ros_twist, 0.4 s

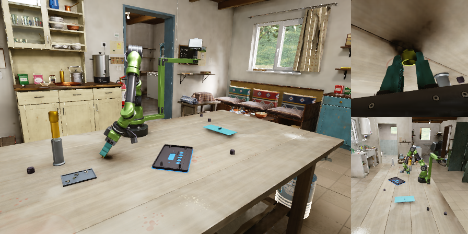R 221 -266 26, -33 -42 -85, 78 -62 0, 24. Camera 1120 -569 438, -76 60 -25, 61 79 3

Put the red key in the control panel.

twist: {linear: {x: -0.002, y: -0.001, z: 0.011}, angular: {x: 0.00, y: 0.00, z: 0.00}}
gripper: {position: 0.000}
